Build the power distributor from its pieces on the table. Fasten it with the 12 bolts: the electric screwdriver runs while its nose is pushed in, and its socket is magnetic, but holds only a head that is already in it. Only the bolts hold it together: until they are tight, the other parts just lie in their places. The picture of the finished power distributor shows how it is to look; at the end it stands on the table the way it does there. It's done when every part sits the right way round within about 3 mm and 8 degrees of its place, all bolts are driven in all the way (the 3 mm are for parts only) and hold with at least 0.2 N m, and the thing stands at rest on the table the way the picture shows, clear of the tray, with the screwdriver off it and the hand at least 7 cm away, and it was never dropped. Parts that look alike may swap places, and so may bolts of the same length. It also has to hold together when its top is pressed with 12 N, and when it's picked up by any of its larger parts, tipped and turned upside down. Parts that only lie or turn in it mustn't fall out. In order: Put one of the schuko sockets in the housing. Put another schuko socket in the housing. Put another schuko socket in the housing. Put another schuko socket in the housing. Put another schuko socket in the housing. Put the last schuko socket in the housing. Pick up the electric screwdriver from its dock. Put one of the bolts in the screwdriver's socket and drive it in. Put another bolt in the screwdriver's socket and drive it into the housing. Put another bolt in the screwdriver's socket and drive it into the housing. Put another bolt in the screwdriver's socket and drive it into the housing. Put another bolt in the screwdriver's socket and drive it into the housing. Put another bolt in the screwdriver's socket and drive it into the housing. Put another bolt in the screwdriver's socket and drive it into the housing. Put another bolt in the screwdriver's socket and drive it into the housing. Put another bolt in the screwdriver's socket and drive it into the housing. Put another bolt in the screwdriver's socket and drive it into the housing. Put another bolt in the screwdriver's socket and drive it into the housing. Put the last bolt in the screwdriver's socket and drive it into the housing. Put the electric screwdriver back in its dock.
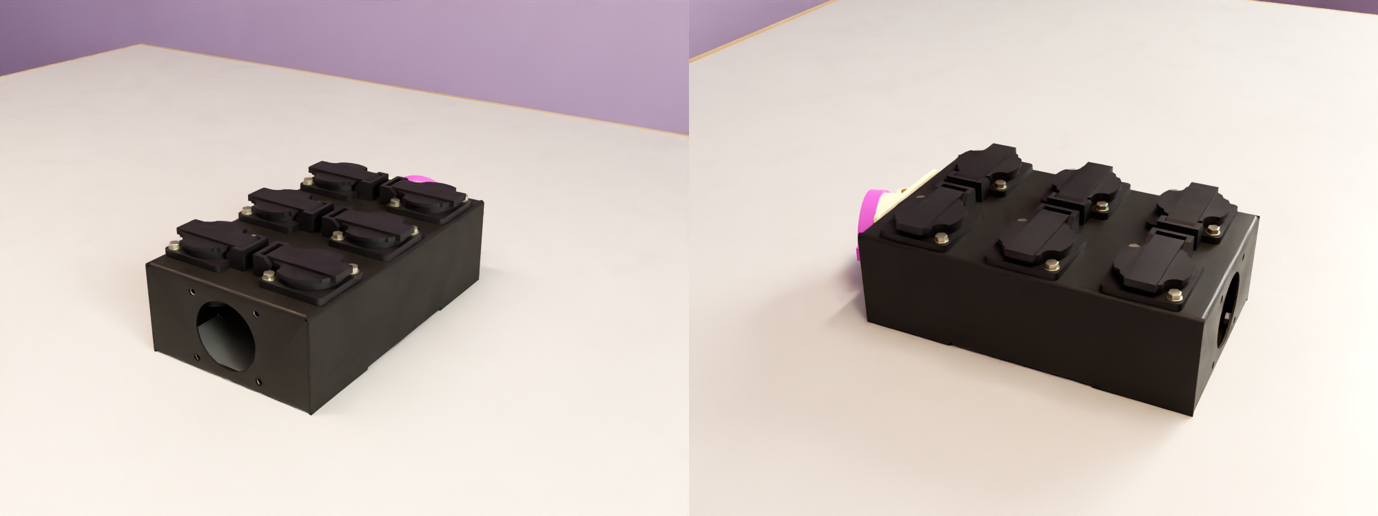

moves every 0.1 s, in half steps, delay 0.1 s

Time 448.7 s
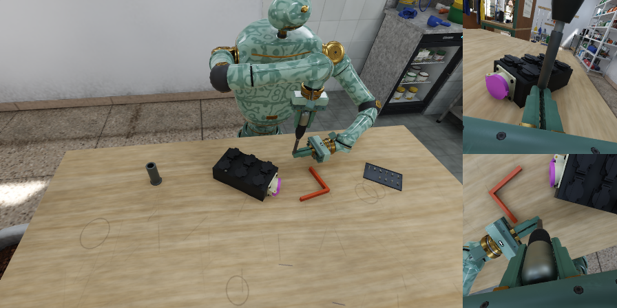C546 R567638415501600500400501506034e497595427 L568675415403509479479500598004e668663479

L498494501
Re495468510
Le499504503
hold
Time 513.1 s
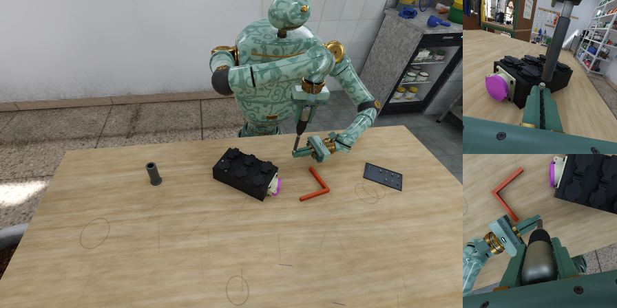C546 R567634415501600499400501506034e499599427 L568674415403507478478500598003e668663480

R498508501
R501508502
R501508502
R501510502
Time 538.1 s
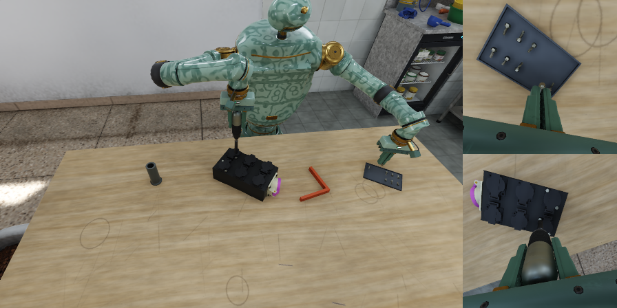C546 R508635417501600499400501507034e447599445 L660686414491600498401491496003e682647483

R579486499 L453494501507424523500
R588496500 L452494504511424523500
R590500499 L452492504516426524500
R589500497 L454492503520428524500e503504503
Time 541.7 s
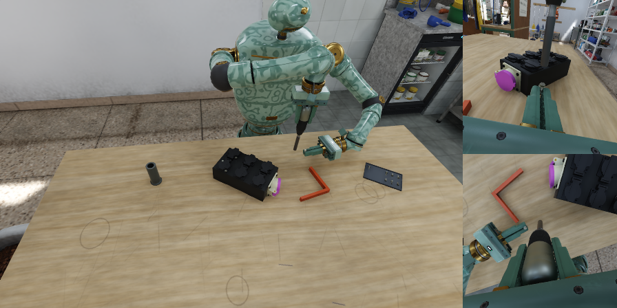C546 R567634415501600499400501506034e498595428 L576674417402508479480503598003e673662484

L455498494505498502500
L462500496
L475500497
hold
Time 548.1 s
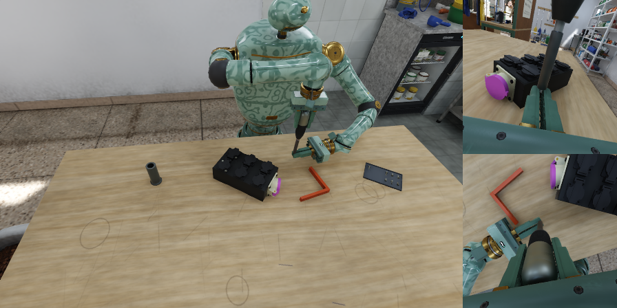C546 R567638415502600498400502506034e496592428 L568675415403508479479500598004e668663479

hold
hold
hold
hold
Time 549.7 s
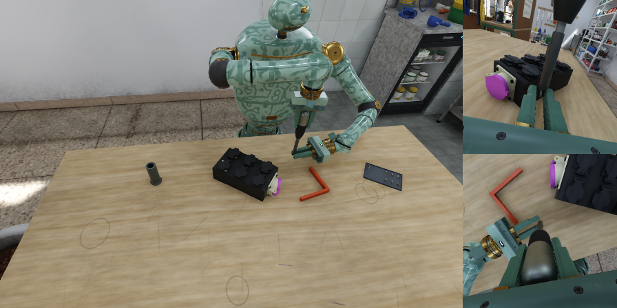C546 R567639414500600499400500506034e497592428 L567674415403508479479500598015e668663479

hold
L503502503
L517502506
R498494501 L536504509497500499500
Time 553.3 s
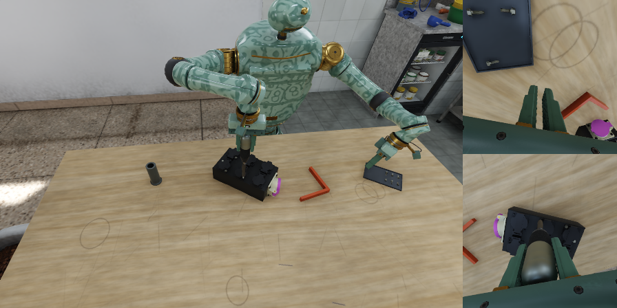C546 R514642389501600499400501506034e460595437 L647682405470595495420473446009e675652476

R499496503 L543502494480570476500
L541502495483568479500
L539502495488564481500
L537502496491562482500
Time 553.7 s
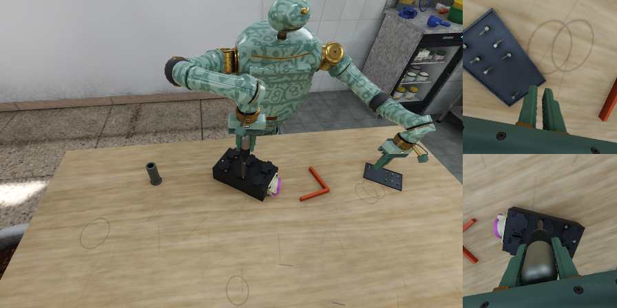C546 R514642389501600499400501506034e460595437 L655683404481598496403481488009e674652474

L535500495493562483500
L535500495496560484500
L536500494495560483500e499488492
L537502496495560483500
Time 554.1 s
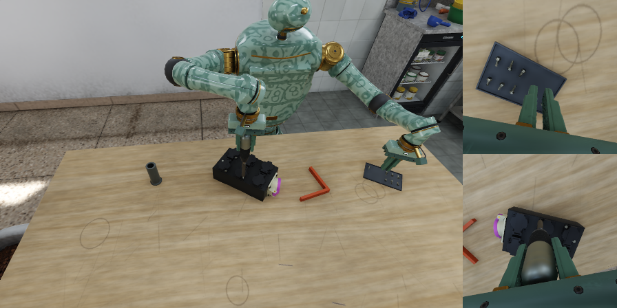C546 R514642389501600499400501506034e460595437 L664684403494600498408495538009e672651471

L533510496495552487500e500502500
L523522498496540489500
L514534499497526493500
L506538500499514496500
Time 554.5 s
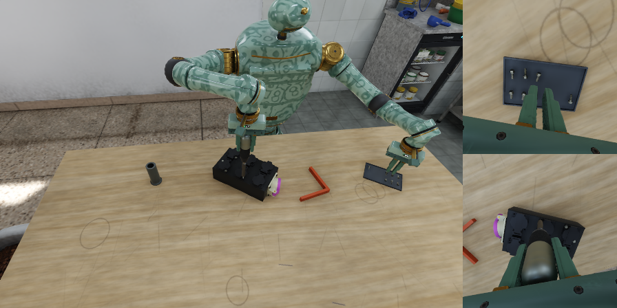C546 R514642389501600499400501506034e460595437 L668688402499600497420501560009e671653471

L503538501
L501532502
L501520502
hold
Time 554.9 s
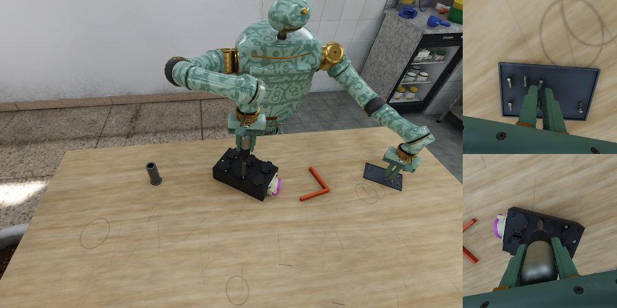C546 R514642389501600499400501506034e460595437 L668695402500600497421501562009e669657472

hold
hold
hold
hold
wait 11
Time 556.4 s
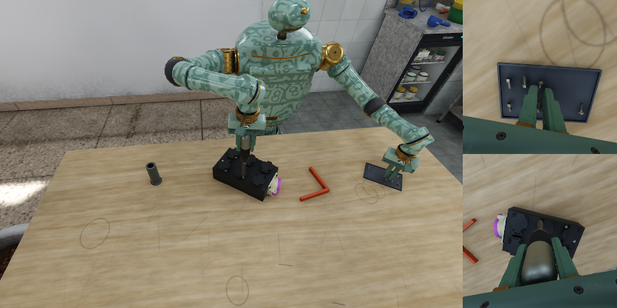C546 R514642389501600499400501506034e460595437 L668695402500600497421502562009e669657472

hold
L500502500499494498500
L500504500499490498500
L500506500
L500506500
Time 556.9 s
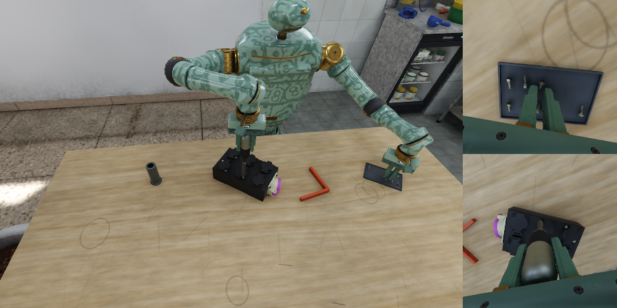C546 R514642389501600499400501506034e460595437 L668696402501600497419502558009e669657472

L498506501
L499506503
L501506502
L501504502
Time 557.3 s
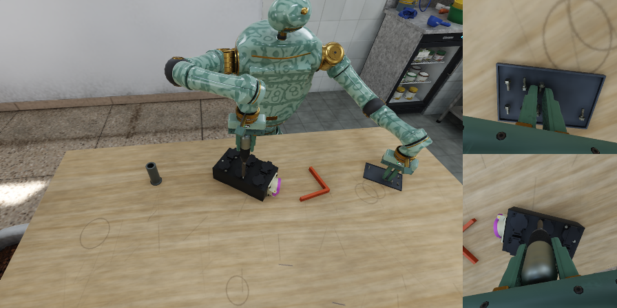C546 R514642389501600499400501506034e460595437 L668698402501600497419502558009e668658473

hold
L500502500
hold
hold
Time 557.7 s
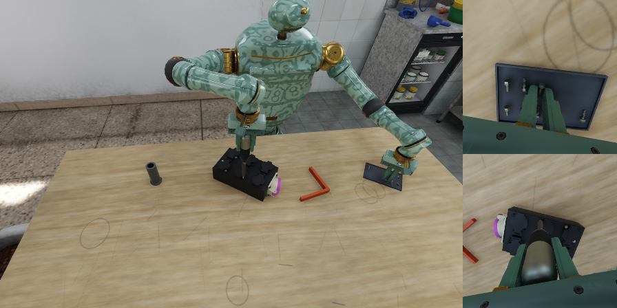C546 R514642389501600499400501506034e460595437 L668698402501600497419502558009e668658472

hold
hold
Le517480504
L499500503500498500497
hold
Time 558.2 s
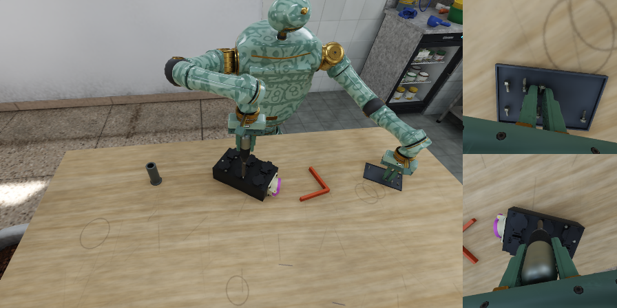C546 R514642389501600499400501506034e460595437 L669698402501600497419503558009e670656473

hold
L500500500500500500497
hold
hold
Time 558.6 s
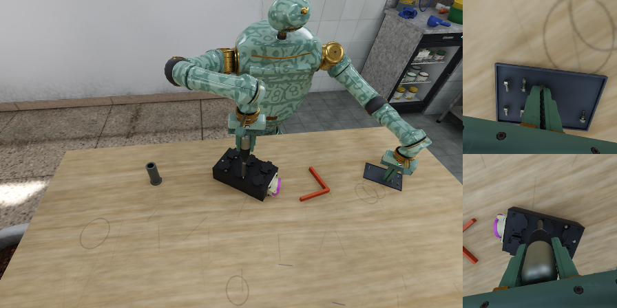C546 R514642389501600499400501506034e460595437 L668698402501600497418502558003e670656473

L501500502500500500506
hold
hold
hold
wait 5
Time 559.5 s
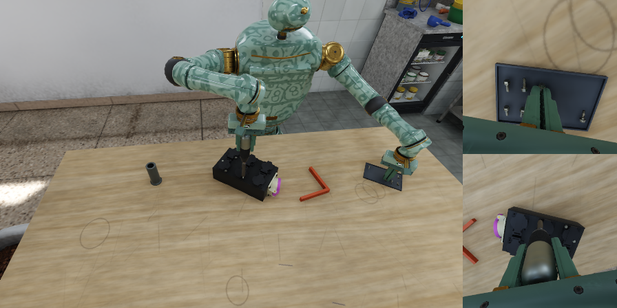C546 R514642389501600499400501506034e460595437 L668698402501600497418502558003e670656473

hold
hold
hold
hold
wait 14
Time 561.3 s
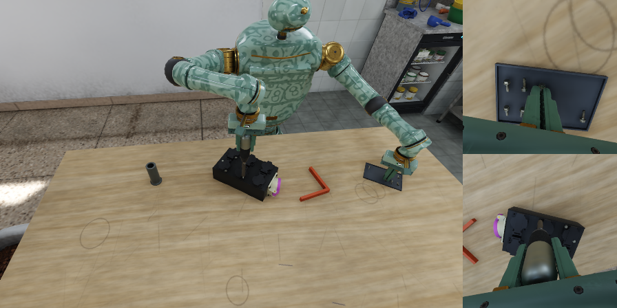C546 R514642389501600499400501506034e460595437 L668698402501600497418502558003e670656473

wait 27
R499498503
R499502503
R499506503
R499508503
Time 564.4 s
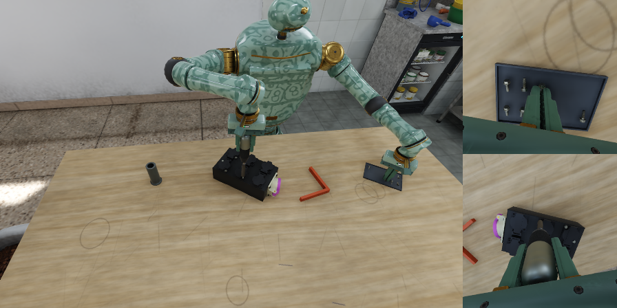C546 R514643389501600499400501507034e459596437 L668698402501600497418502558003e670656473

R501510502
R501510502
R501510502
R501510502
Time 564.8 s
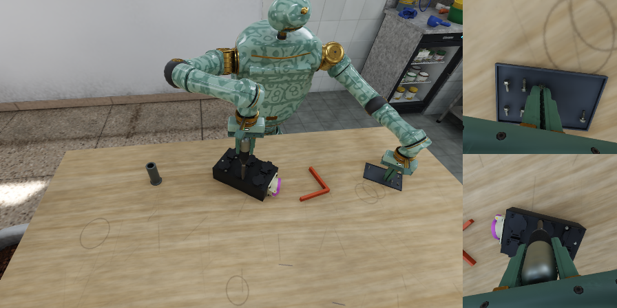C546 R514646389501600499400501506034e459597437 L668698402501600497418502558003e670656473

R501510502
R501510502
hold
R500508500
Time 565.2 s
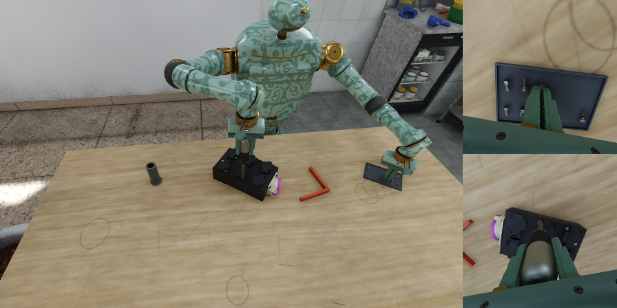C546 R514646390501600498400501506034e459597437 L668698402501600497418502558003e670656473

hold
R500508500
hold
R499508503
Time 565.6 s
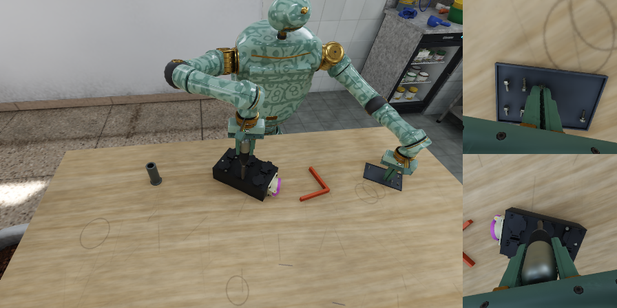C546 R514647389501600498400501506034e459598437 L668698402501600497418502558003e670656473

R499510503
hold
R500508500
hold
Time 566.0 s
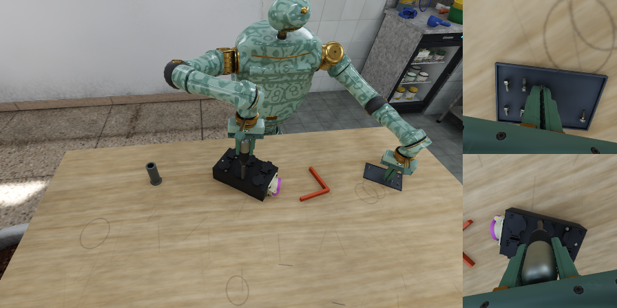C546 R514647390501600498400501506034e459598437 L668698402501600497418502558003e670656473

R500508500
hold
R500510500
hold
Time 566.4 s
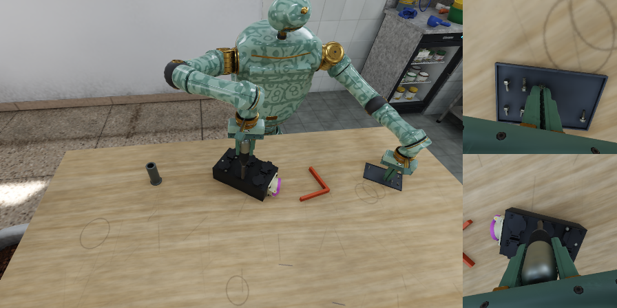C546 R514647390501600498400501506034e459598437 L668698402501600497418502558003e670656473

hold
hold
hold
hold
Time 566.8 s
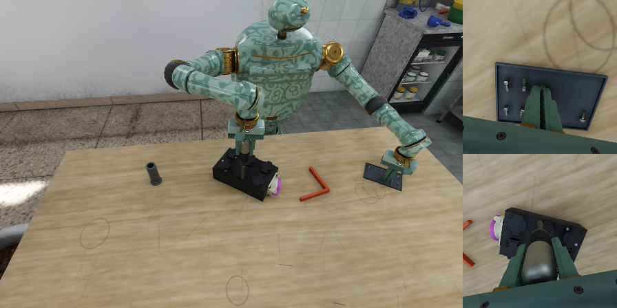C546 R514647389501600498400501506034e459598437 L668698402501600497418502558003e670656473

R501510502
hold
hold
hold
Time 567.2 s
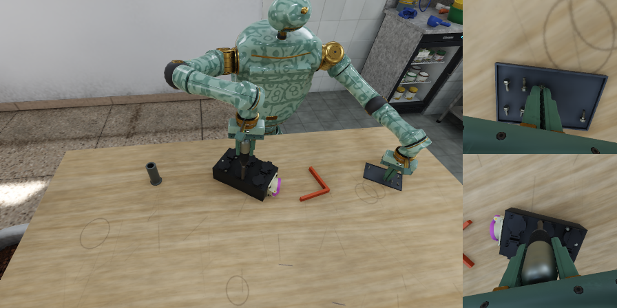C546 R514647390500600498400501506034e459598437 L668698402501600497418502558003e670656473

hold
R498510501
hold
hold
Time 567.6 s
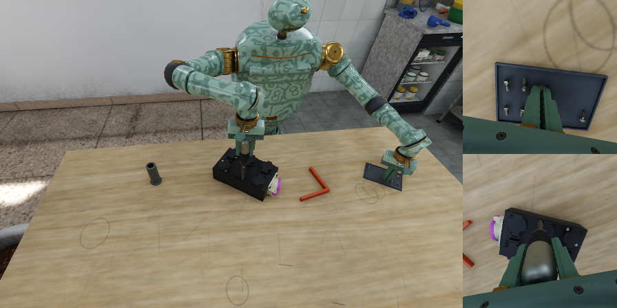C546 R514648390501600498400501506034e458598437 L668698402501600497418502558003e670656473

hold
R500510500
hold
hold
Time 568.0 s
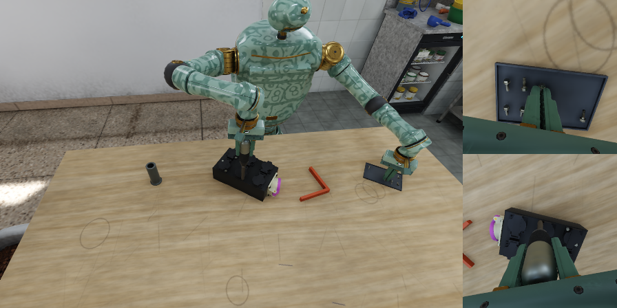C546 R514648389501600498400501506034e459598437 L668698402501600497418502558003e670656473

hold
hold
R501510502
hold
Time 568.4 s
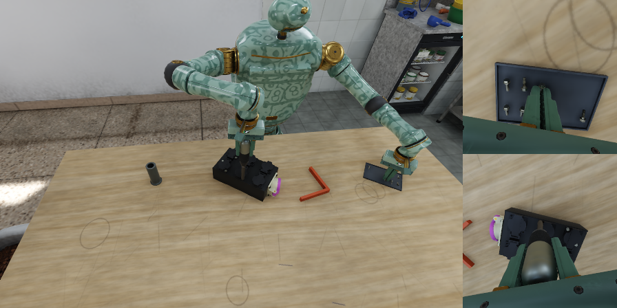C546 R514648390501600498400501506034e459598437 L668698402501600497418502558003e670656473

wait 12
L500498500
R498504501 L499482498
R498496501 L497462499500498500500
R499482503 L490448502501484504500
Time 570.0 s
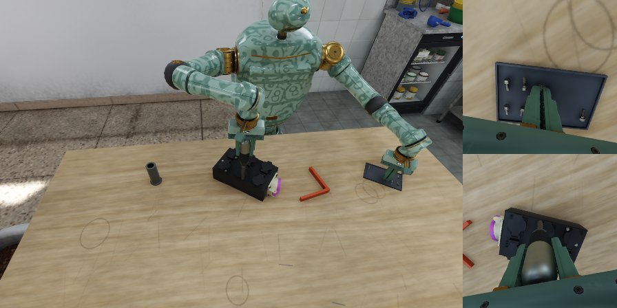C546 R514647389501600498400501506034e459598437 L668696402501600497418502557003e671654473

R501466502 L479444506504464509500
R503440503 L467458509504446516500
R507422506 L459480510505432519500
R530438516 L456494509506424521500
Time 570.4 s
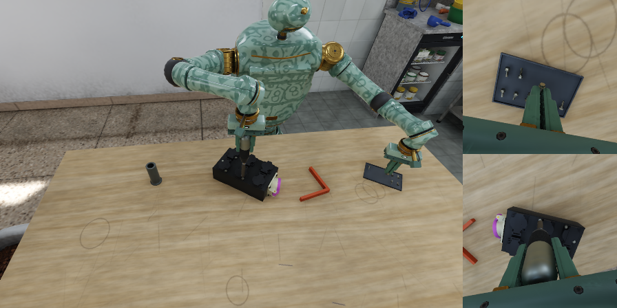C546 R514636390501600499400501506034e460592438 L662686403492600498403493524003e674649472

R559468528 L456496509506424521500
R577490536 L454496509509424522500
R581496541 L454494509511424522500
R580500539 L454494509515426522500
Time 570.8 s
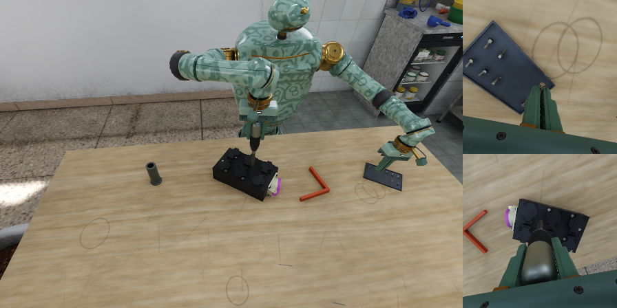C546 R527633396501600499400501506034e468589435 L653686404480598496405480474003e677648476

R580500539 L454494509520428524500
R580500539 L454494509523428525500
R579500542 L454492508523428525500
R577500543 L456492509525430525500
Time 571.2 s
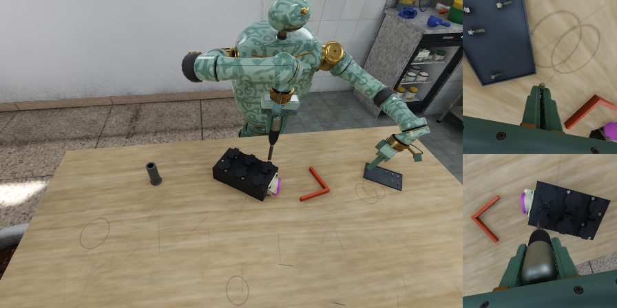C546 R544633404501600499400501507034e480589431 L643685406466594496437474427003e679647478

R576500541 L456492509527430524500e506506515
R575500537 L457494511531432524500
R570500535 L456492509536434527500
R554498528e547508494 L456492509539438528500
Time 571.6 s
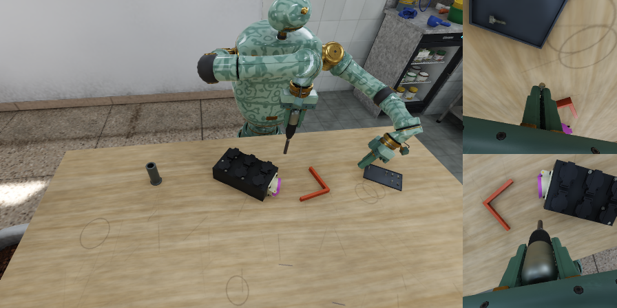C546 R560634412501600499400501507034e493589430 L634683407452588494486485402003e680648481

R539498521 L454492509539438528500
R520498512 L454494509539438528500
L456492509541438527500
L456492509545442527500
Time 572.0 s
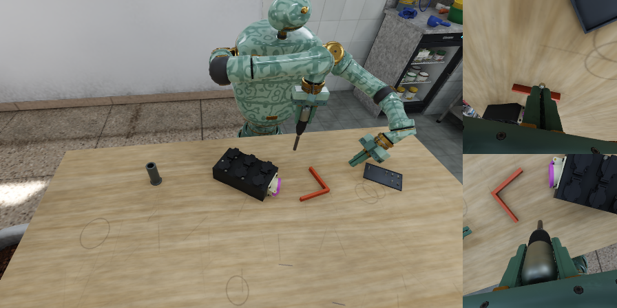C546 R567634416501600499400501507034e497590429 L625682408438578493532516407003e681648483

L456492509548446528500
L456490509550448530500
L456490509553450531500
L454490509553450531500
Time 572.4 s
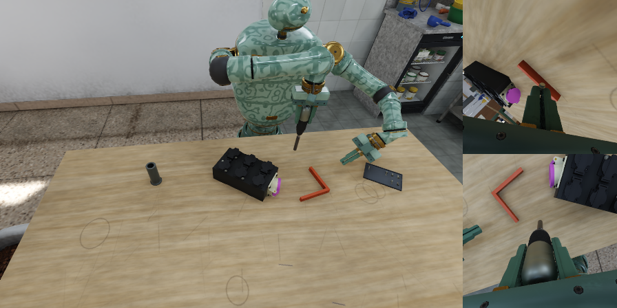C546 R567634416501600499400501506034e497590429 L616681410426567492557555438003e681649484

L456490509553450531500
L457492511557454529500
L456492509559458530500
L456490509559462530500
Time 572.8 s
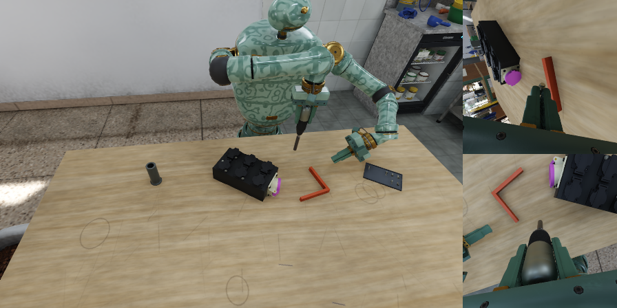C546 R567634416501600499400501506034e497590429 L607679411416554489555583488003e681650485

L459490510562464531500
L459490510563464533500
L459490510562466531500
L461492509561470530500
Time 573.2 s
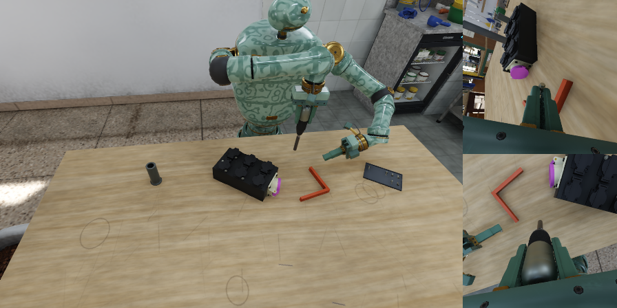C546 R567634416501600499400501506034e497590429 L598678413409538486530587540003e681651486

L462490508559474528500
L464490508558478527500
L464492508556482527500
L467492509554486528500
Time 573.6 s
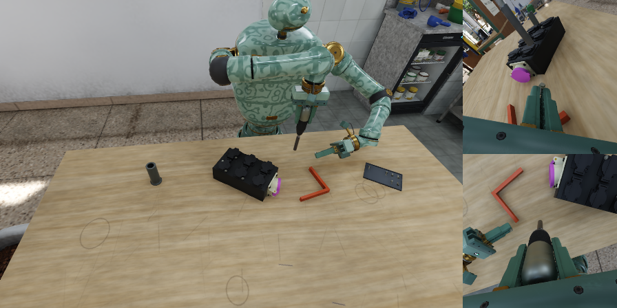C546 R567634416501600499400501506034e497590429 L590676415405526483504563577003e679653485

L469492508553488526500
L467492509555488526500e487522499
L466492507553486526500e481536505
L463494504546488523500
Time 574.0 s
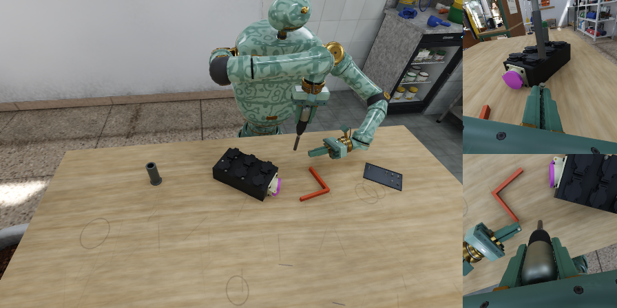C546 R567634416501600499400501506034e497590429 L583675417403514482486526595003e676658485

L458494502537490518500e477528496
L454496497523494510500e472528489
L453498495513496506500
L457498495
